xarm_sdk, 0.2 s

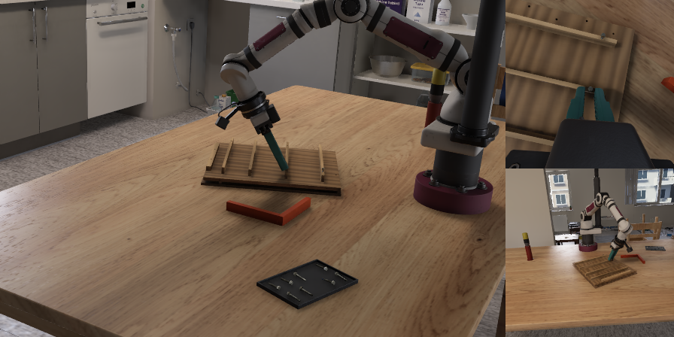R 360 146 49, -42 -26 -87, -56 83 2, 13. Camera -309 1556 567, 44 -84 -32, -87 -49 6
arm.set_servo_cartesian([360.4, 146.0, 48.8, 178.5, -29.5, -145.5])
arm.set_gripper_position(138)

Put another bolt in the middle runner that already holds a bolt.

arm.set_servo_cartesian([361.5, 146.9, 53.8, 178.5, -29.4, -145.5])
